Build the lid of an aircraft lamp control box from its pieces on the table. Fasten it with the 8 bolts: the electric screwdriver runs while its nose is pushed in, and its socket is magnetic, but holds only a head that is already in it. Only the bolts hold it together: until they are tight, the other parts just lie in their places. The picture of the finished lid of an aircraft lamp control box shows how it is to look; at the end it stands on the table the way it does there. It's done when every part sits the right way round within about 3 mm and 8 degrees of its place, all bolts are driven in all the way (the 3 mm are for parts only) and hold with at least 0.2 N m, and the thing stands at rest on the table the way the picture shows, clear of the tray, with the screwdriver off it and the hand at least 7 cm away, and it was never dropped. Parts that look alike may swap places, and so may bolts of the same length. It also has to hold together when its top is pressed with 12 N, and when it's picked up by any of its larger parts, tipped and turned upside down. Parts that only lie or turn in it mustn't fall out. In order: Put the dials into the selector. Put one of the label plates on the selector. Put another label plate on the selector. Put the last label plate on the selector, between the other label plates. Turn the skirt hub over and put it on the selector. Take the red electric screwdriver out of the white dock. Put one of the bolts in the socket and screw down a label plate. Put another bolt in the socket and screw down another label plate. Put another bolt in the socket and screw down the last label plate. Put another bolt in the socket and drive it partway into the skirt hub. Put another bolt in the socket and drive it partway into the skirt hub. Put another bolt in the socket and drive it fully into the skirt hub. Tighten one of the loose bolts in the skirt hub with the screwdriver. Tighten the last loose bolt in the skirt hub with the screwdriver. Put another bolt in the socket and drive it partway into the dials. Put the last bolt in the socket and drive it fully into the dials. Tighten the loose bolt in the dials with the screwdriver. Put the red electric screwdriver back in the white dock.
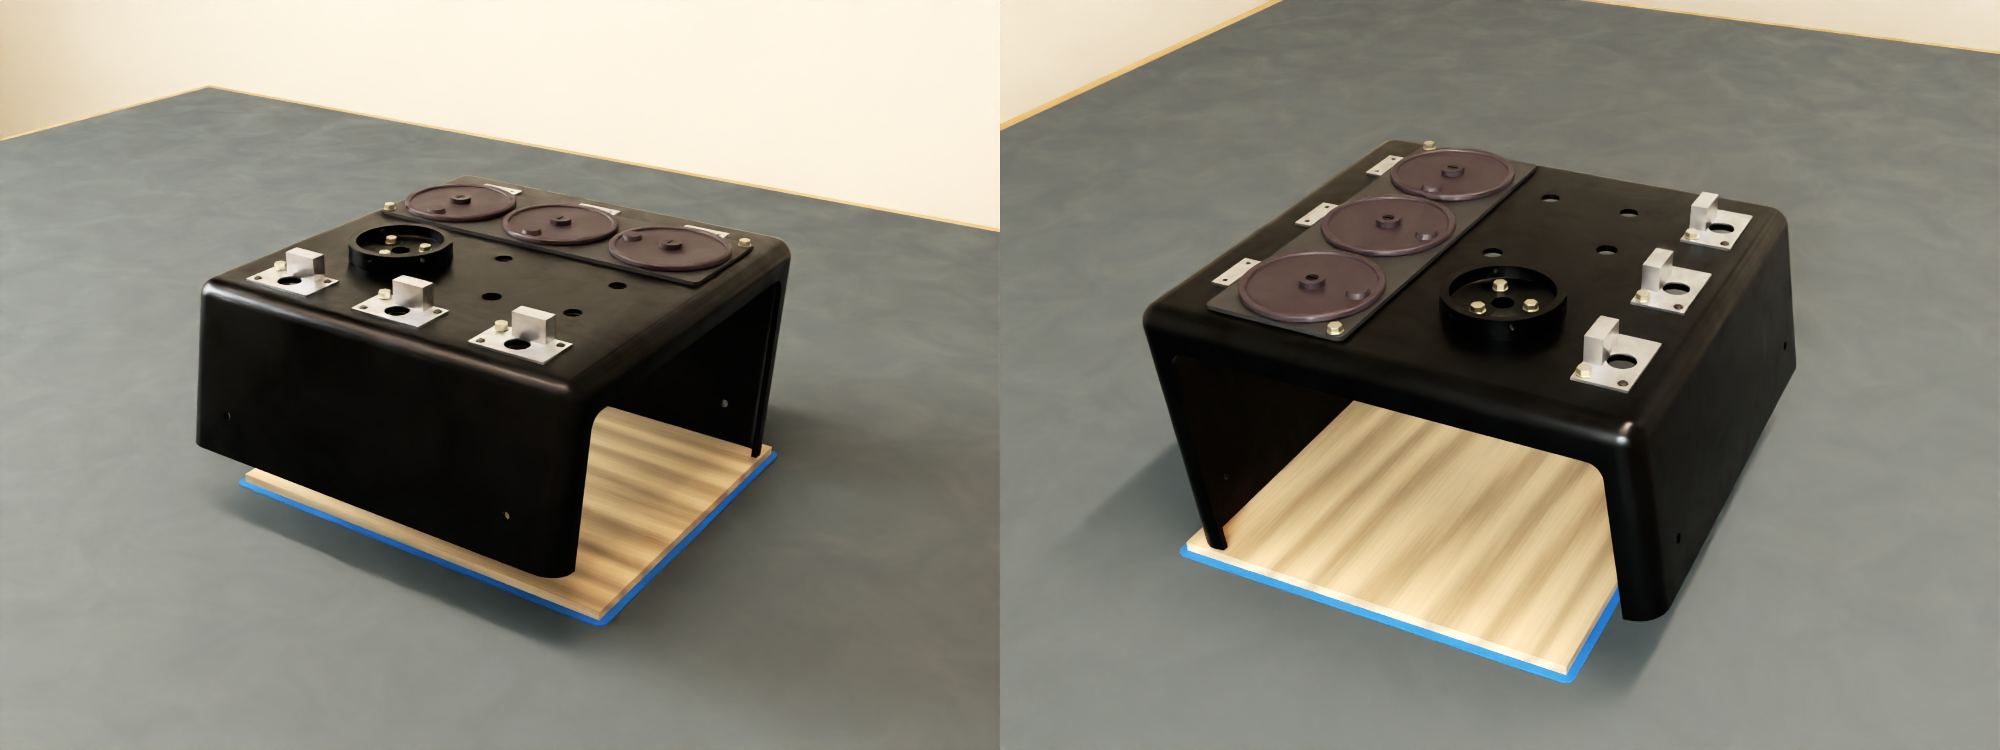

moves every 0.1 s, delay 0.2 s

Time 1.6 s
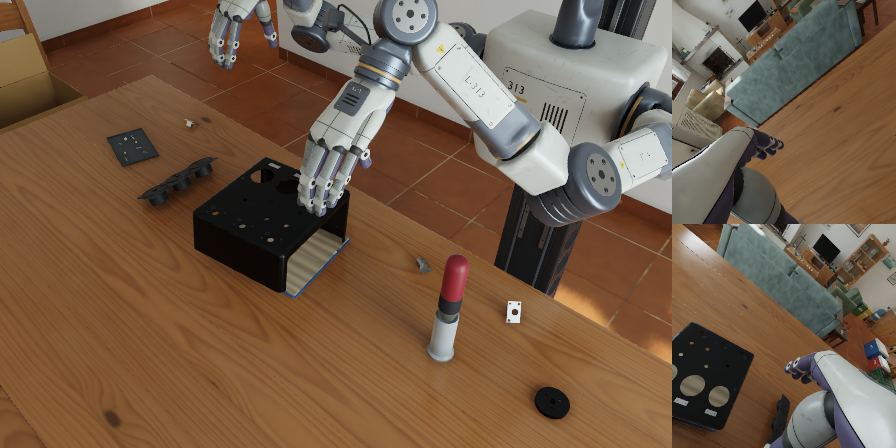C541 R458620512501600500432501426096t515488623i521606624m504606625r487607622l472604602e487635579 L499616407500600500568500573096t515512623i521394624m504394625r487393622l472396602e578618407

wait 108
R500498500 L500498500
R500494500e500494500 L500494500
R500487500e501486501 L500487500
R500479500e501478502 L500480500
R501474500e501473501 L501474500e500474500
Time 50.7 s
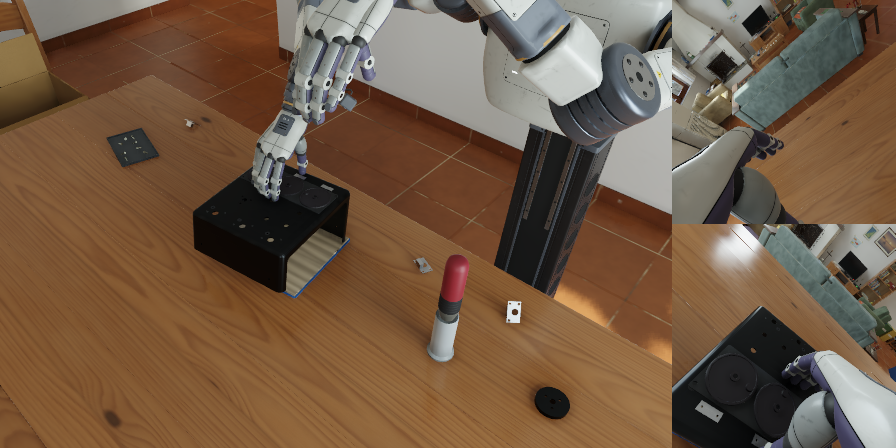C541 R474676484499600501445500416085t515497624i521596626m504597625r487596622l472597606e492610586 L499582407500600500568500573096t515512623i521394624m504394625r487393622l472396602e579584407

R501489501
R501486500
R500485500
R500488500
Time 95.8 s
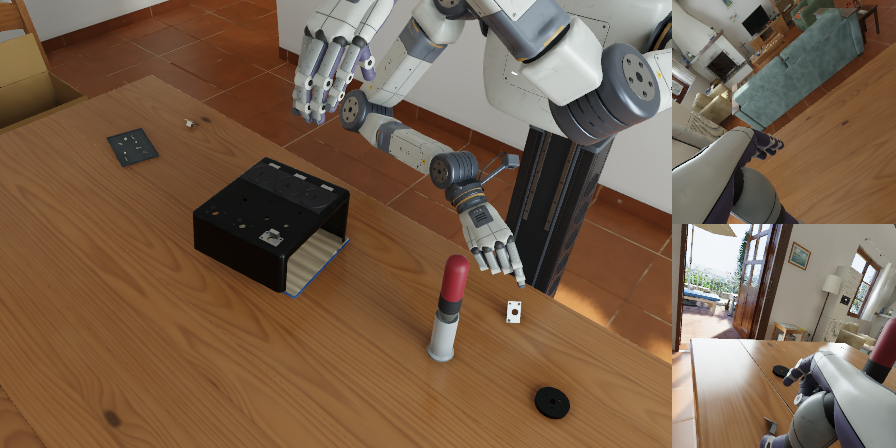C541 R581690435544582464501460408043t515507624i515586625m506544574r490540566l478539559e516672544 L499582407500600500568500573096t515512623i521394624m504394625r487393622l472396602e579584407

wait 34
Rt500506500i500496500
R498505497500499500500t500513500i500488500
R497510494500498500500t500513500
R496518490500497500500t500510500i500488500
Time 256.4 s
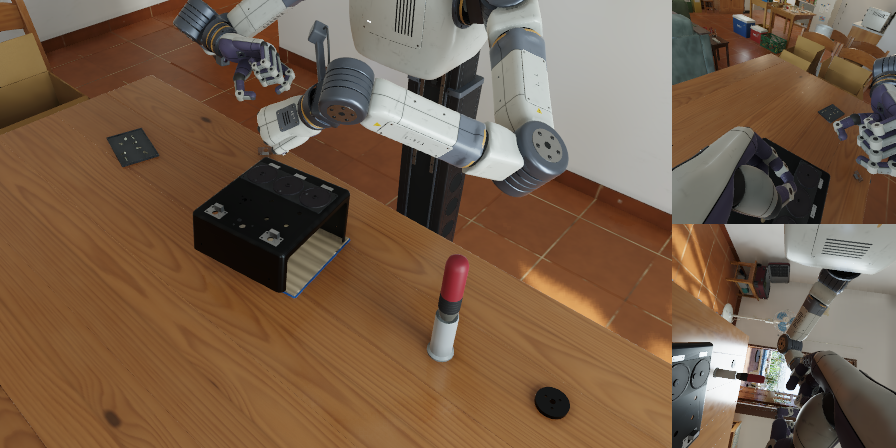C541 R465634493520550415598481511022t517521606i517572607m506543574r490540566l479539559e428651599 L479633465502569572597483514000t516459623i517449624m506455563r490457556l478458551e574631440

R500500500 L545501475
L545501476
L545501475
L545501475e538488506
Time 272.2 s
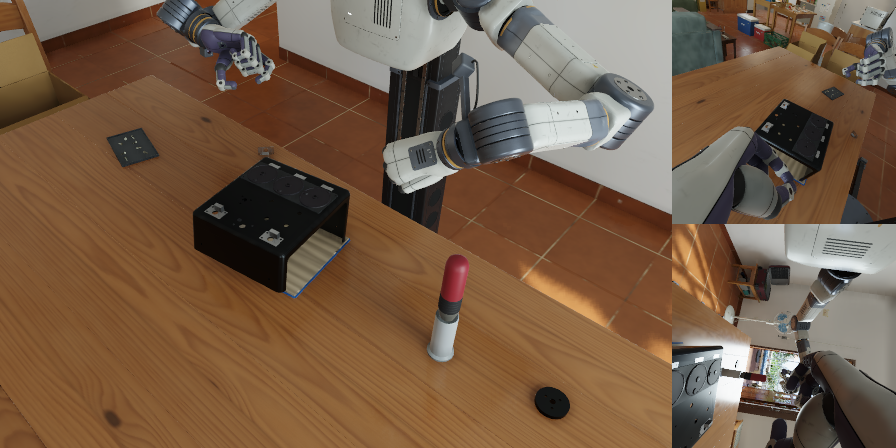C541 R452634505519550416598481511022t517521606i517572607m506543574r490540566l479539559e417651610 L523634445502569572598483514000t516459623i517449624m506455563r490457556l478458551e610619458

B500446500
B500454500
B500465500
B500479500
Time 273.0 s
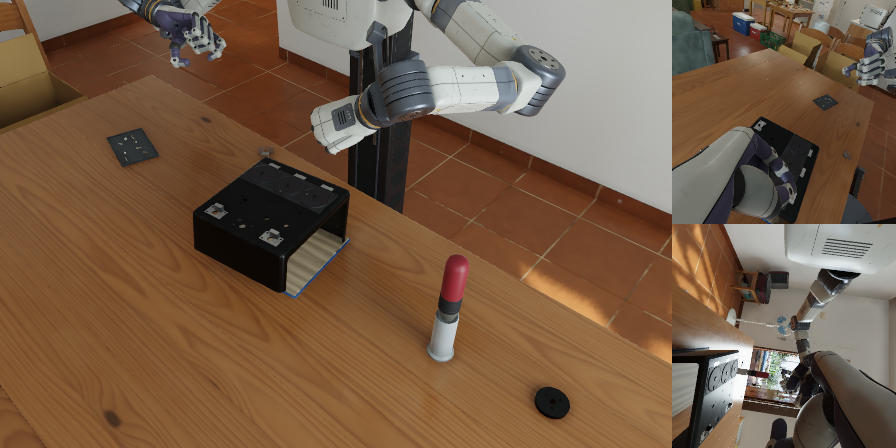C541 R428634528520550415597481512022t517521606i517572607m506543574r490540566l479539559e391651634 L499634468502569572597482514000t516459623i517449624m506455563r490457556l478458551e584619482

hold
hold
hold
hold
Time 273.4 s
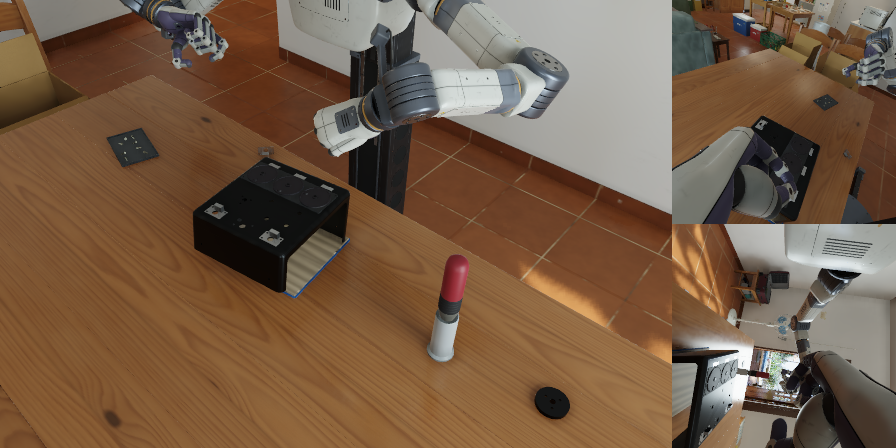C541 R428634527520550416597481512022t517521606i517572607m506543574r490540566l479539559e391651633 L499634467502569572597483514000t516459623i517449624m506455563r490457556l478458551e584619482

hold
hold
hold
hold
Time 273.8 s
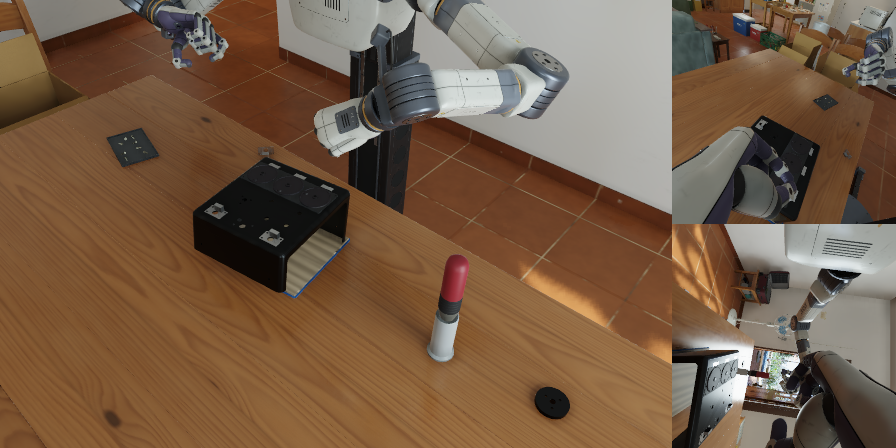C541 R429634527520550416598481512022t517521606i517572607m506543574r490540566l479539559e391651633 L500634467502569572597483514000t516459623i517449624m506455563r490457556l478458551e584619482

hold
hold
hold
hold
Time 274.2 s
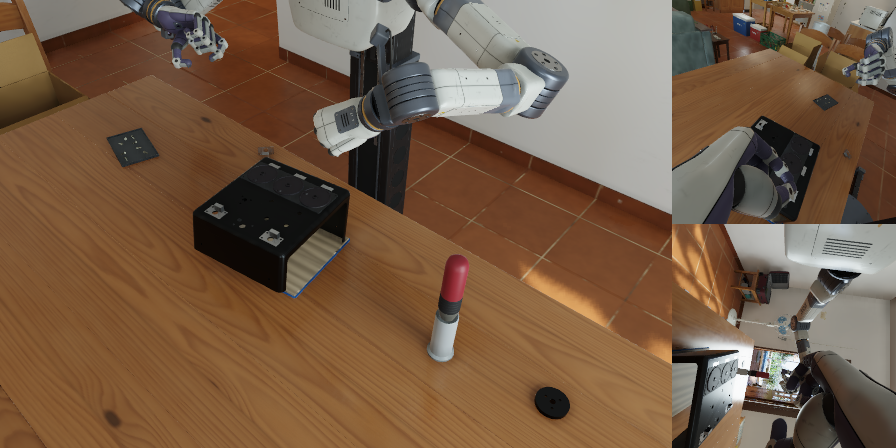C541 R428634527520550416598481512022t517521606i517572607m506543574r490540566l479539559e391651633 L500634467502569572597483514000t516459623i517449624m506455563r490457556l478458551e584619482

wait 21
R498500502501501499500 L499502503499501501500t500498499i500501499m500500501r500500501
R495500505503504498500 L497504508499504502500t499513502i498486502m500500502r500501502l500501501
R489499511506508497500 L493509517497508503500t499529502i498474502m500501506r500502505l500501505
R483499518510513495500 L488515526496513505500t500531502i499469502m500501509r500502508l501502507
R477498524513518493500 L483521535494517508500t500522500i499478500m500501508
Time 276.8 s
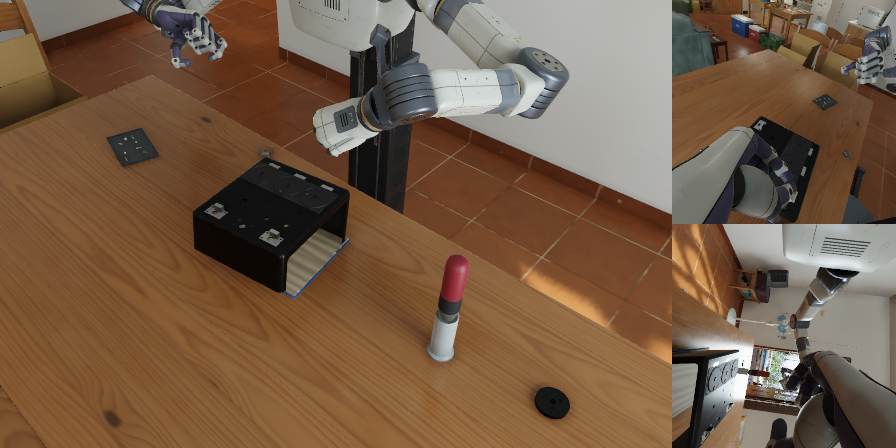C541 R428634528519551416597480509022t517521606i517572607m506543574r490540566l479539559e391650635 L499635468502570572598484512000t515461623i517446624m506455564r490457557l478458551e584620482

R473498528516521491500 L480524540493520510500m500500505r500501505l501501504
R471497529517522490500 L480526544492522510500r500500502
R471498529518523490500 L480527546492523510500r500500501
R471498529518523491500 L480527546492522510500
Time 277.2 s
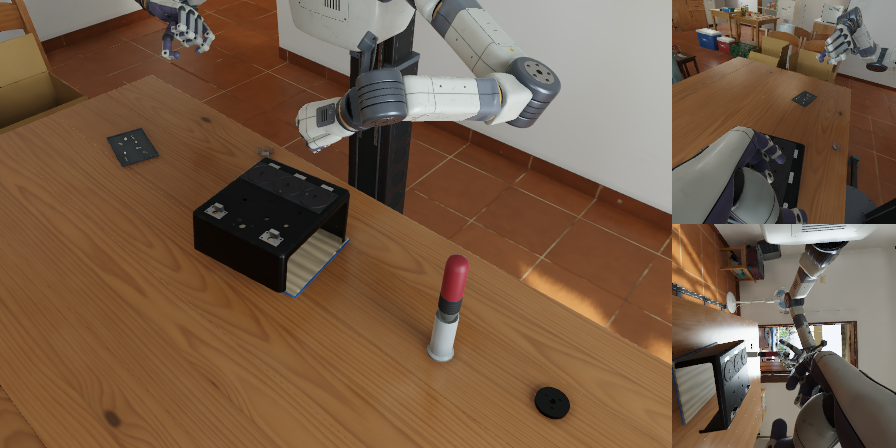C541 R418634537505564423594472483022t517521606i517572607m506543574r490540566l479539559e389643648 L493643481510576564599494491040t515492625i515415626m506457573r490460565l479461559e581625482

R470498530518523491500 L480528545492522510500
R470498529517523490500e501457535 L481527545493522510500
R469498529518523490500 L481527545493522510500
R469498529518523490500 L481527546492522510500
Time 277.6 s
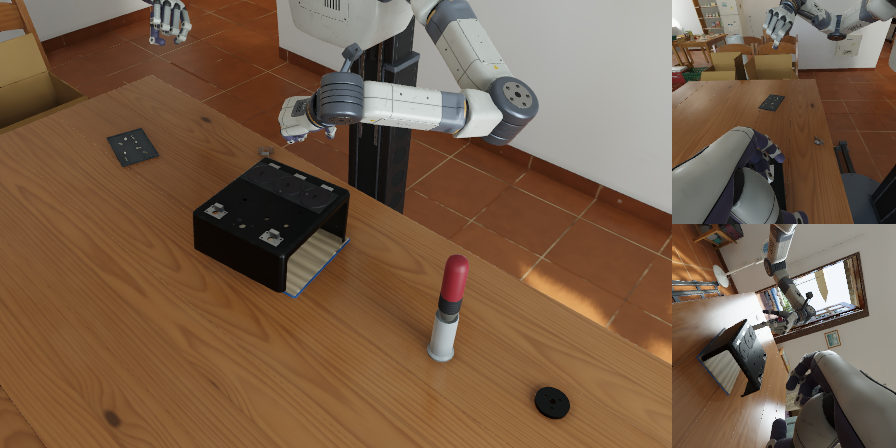C541 R406634550493582443578469446022t517521606i517572607m506543574r490540566l479539559e387629664 L485654499518584550591505460042t515493624i515414625m506456574r490460566l479461559e574635483

R468499529518523491500 L481528546492523511500
R469500528518523491500 L482527545492522511500
R468499528518523491500 L482527545492522510500
R469499526516522491500 L481527544492522510500
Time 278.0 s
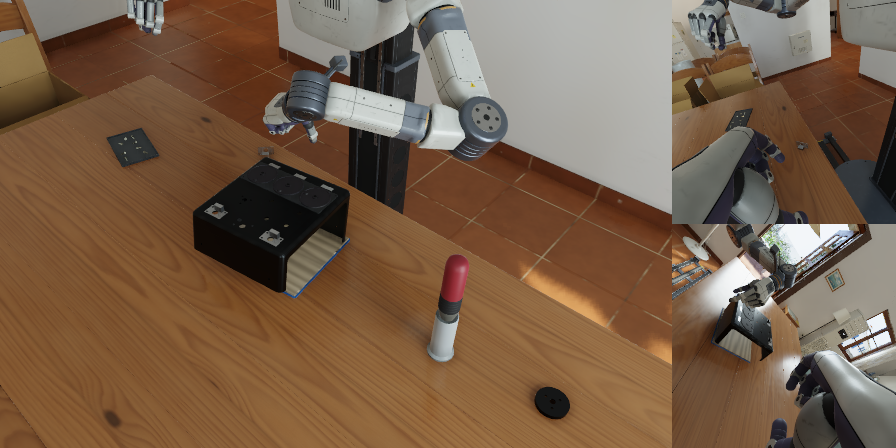C541 R393634563491594468552477418022t517521606i517572607m506543574r490540566l479539559e389613676 L478666517519592535573511432042t515493624i515414625m506456574r490460566l479461560e562646485

R473500523515519492500 L481526544492522510500
R479501518512515494500 L481526545492522511500
R486500512508510496500 L481526545492522511500
R492500507504505498500 L483526543493521510500
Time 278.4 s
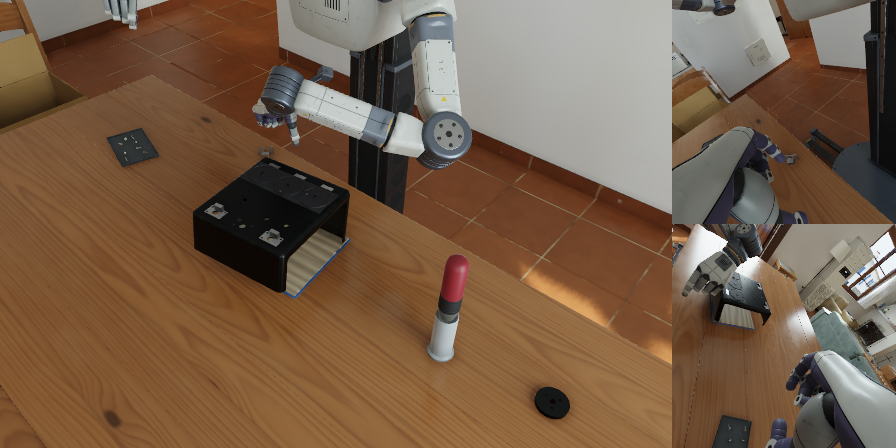C541 R381634575497600493522494403022t517521606i517572607m506543574r490540566l479539559e390606679 L470677534514597519546510412042t515493624i515414625m506456574r490460566l479461560e548655489

L486523538494519508500
L489518529495514506500
L493512519497509505500
L496506510499505503500
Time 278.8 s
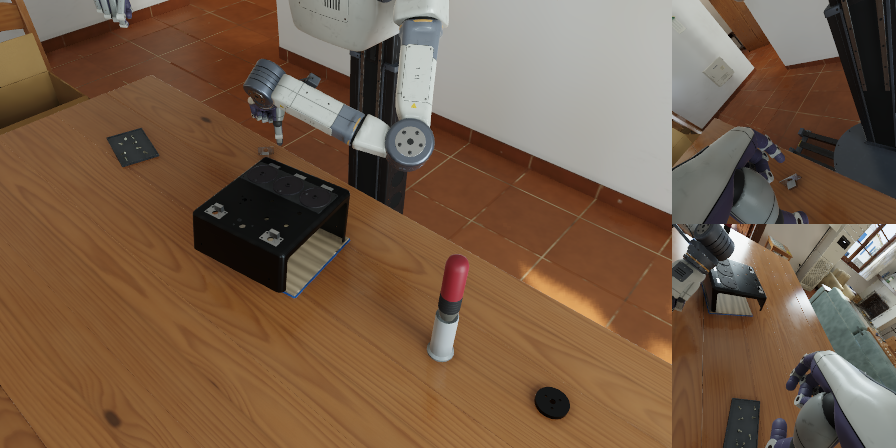C541 R377634579501600500513500401022t517521606i517572607m506543574r490540566l479539559e390606678 L462688551504600506517505402042t515493624i515414625m506456574r490460566l479461560e533662495

L499502504
hold
hold
hold
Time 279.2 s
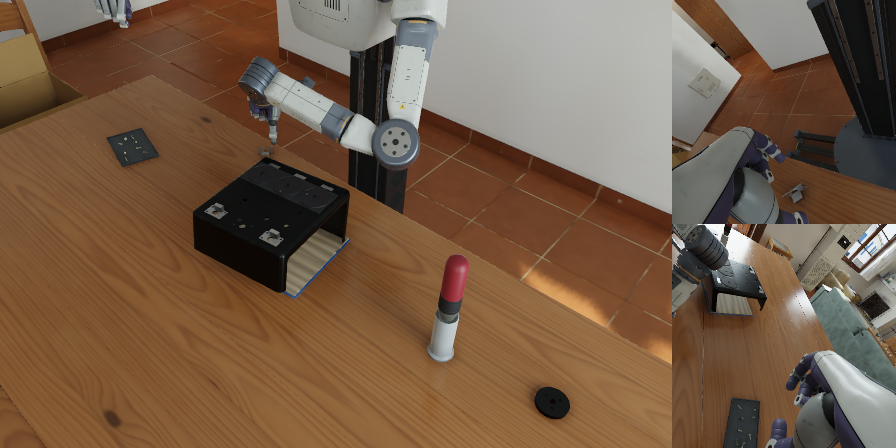C541 R377634579501600500513500401022t517521606i517572607m506543574r490540566l479539559e390606678 L460691556500600503507503400042t515493624i515414625m506456574r490460566l479461560e529663498

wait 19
L500501500t500497500i500504500
L498505502t500489500i500512500
L497511504500499500500t500489500i500512500
L495518507500498500500t500490500i500512500
L493523509500498500500t500491500i500512500
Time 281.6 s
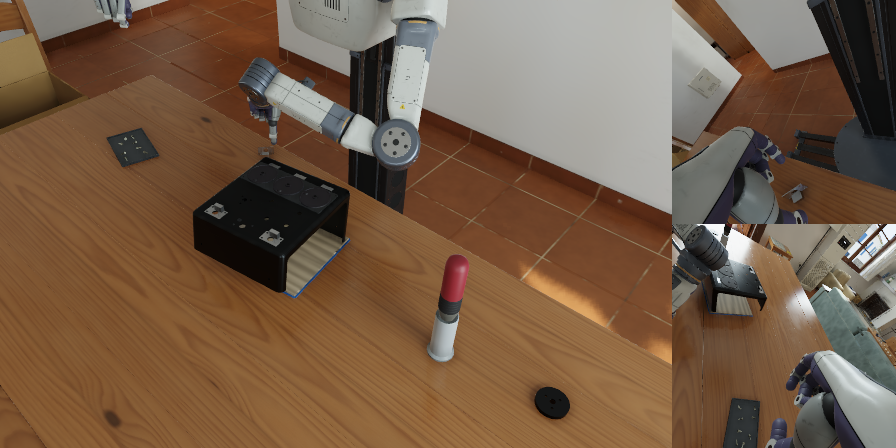C541 R377634579501600500513500401022t517521606i517572607m506543574r490540566l479539559e390606678 L460692557500600503508503400037t515490625i515419625m506456574r490460566l479461560e529663498

L493523507t500491500i500512500
L496519505500499500500t500490500i500506500
L499515502t501499499i501503499
L500512501t500494498i501508498m500500499r500500499l500500499
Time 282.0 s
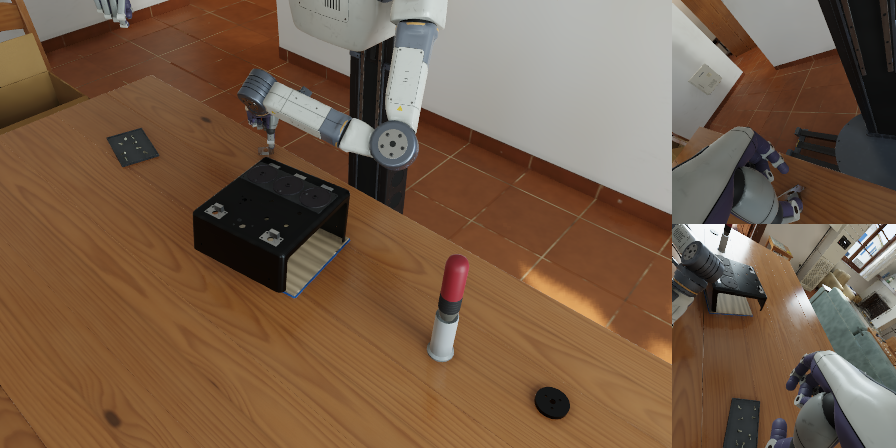C541 R377634579501600500513500401022t517521606i517572607m506543574r490540566l479539559e390606678 L457700560501600503510503401016t515477625i515434626m507456574r490460566l479461560e529666502

L500509500t501491498i502512497m500500497r500500497l500500497
L500506500t501490498i502511497
L500503500i501506498m500500497r500500497l501500497
Lt500496499m500500497r500500497l501499498
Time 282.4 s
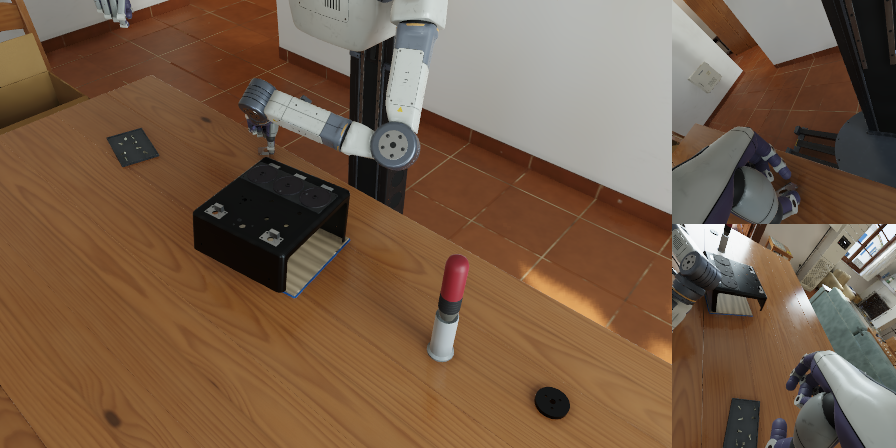C541 R377634579501600500513500401022t517521606i517572607m506543574r490540566l479539559e390606678 L457705560501600503511503401004t515469623i516444624m507456573r490460565l479461558e530667503

Li500503500m500500497l501499498
Lm500500497r500500497l500500498
Lt500497499i500504499m500500497l500500498
Lt501495499i501504499m500500497r500499497l500500498
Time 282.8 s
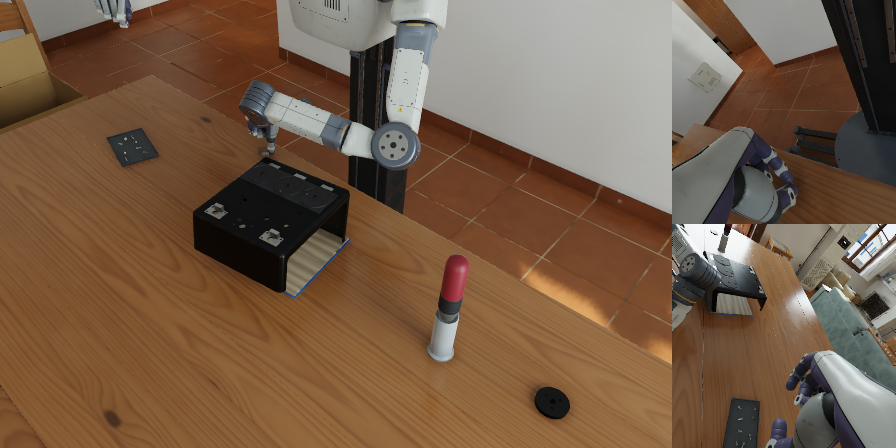C541 R377634579501600500513500401022t517521606i517572607m506543574r490540566l479539559e390606678 L457706560500600503511503401000t516463622i517449622m507456569r490460561l479460555e530667503

Lm500500497r500499497l500499498
Lm500500497
Lt500495499i500505499m500499498r500499498l500499499
Ll500499499
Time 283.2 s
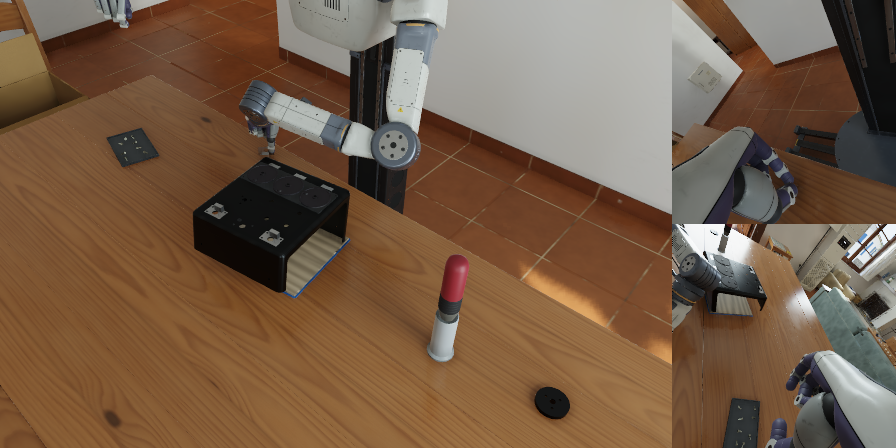C541 R377634579501600500513500401022t517521606i517572607m506543574r490540566l479539559e390606678 L457706560500600503511503401000t516463622i517450623m507456565r490459558l479460553e530667503

Li501506498m500499499r500499499
Lt500494498i501507497r499498499
Lt501493498
Li501506498
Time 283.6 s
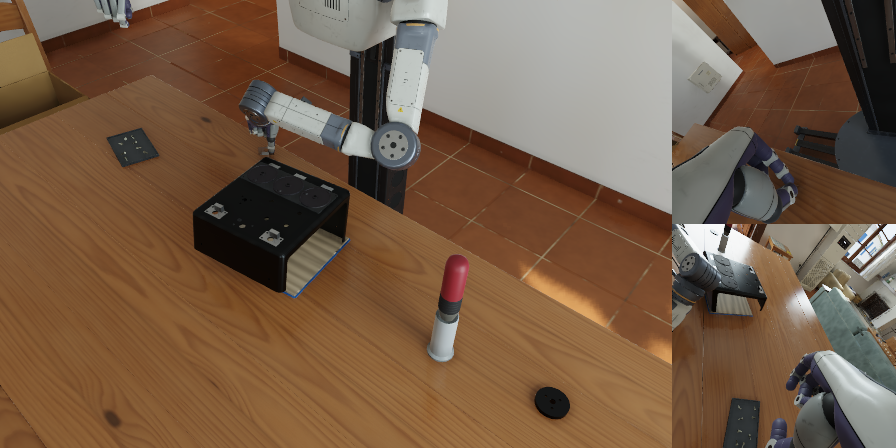C541 R377634579501600500513500401022t517521606i517572607m506543574r490540566l479539559e390606678 L457706560500600503511503401000t516463623i517451624m507455563r490458556l478458551e530667503

hold
hold
Li501507497
hold
L500499500
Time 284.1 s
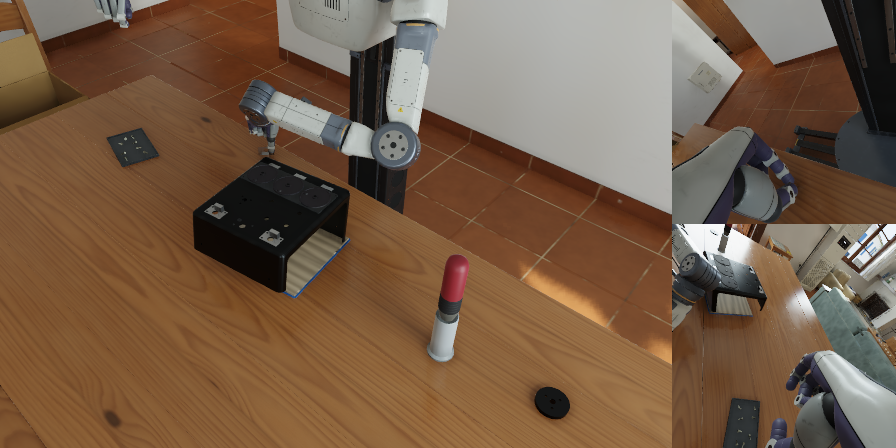C541 R377634579501600500513500401022t517521606i517572607m506543574r490540566l479539559e390606678 L457706560500600503511503401000t516462623i517451624m507455563r490457556l478458551e530667503

L500496500
L500487500
L500476500
L500471500
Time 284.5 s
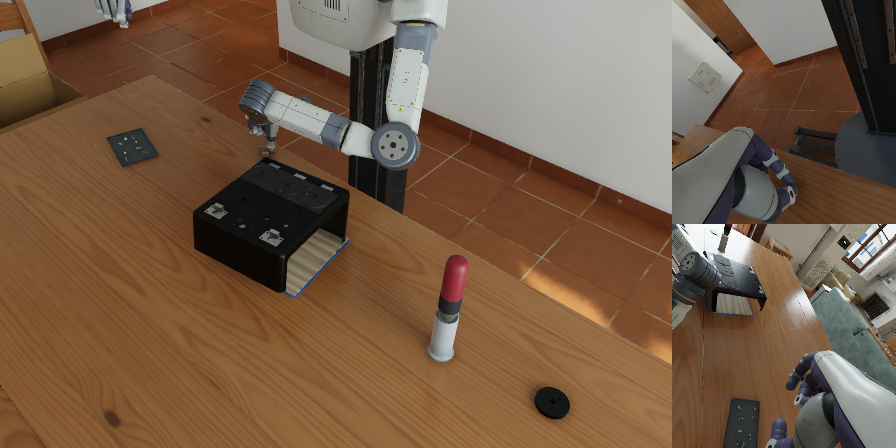C541 R377634579501600500513500401022t517521606i517572607m506543574r490540566l479539559e390606678 L457705560501600503511503401000t516463623i517451624m507455563r490457556l478458551e530667503

L500475500
L500484500500500500500
Li501507497
hold
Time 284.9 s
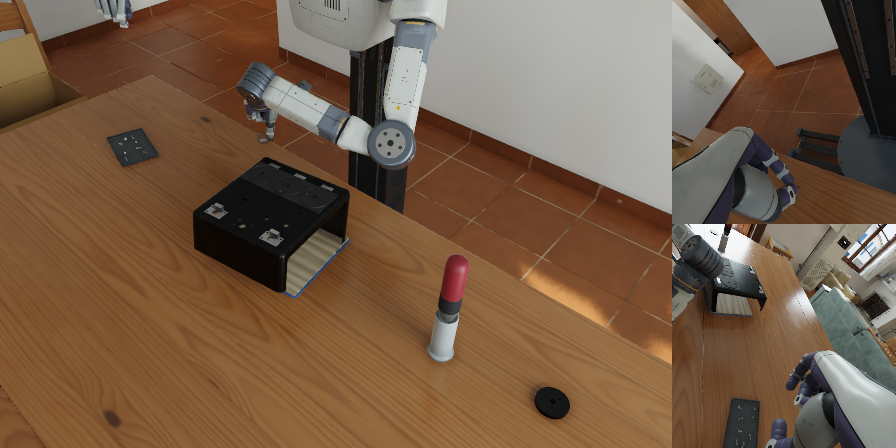C541 R377634579501600500513500401022t517521606i517572607m506543574r490540566l479539559e390606678 L457695560500600503511503401000t516463623i517451624m507455563r490457556l478458551e528665501

hold
L500500500
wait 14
Li501508497
hold
Rt500499503i499503504 Lt501493498
Rt501492512i498511513
